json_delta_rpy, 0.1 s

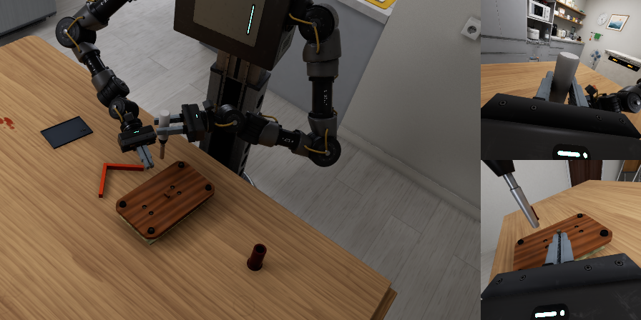R 480 -36 136, 54 80 -24, 83 -56 -2, 3. L 470 -14 305, 66 -75 -5, -75 -66 0, 30. Base. Camera 1307 457 1250, -66 -17 -73, -42 89 17

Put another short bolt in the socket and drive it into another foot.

{"right": {"position": {"x": -1.2, "y": 2.0, "z": 3.7}, "grip": 0.00}, "left": {"grip": 0.00}}
